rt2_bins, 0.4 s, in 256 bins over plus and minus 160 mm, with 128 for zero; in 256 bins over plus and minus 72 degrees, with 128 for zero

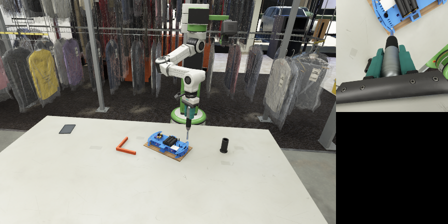R 911 -32 235, 0 0 -100, -75 -67 0, 32. Base. Camera 1980 -78 810, -88 -7 -46, -8 100 2

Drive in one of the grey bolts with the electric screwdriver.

0 126 122 121 130 125 128 255 128 128 128
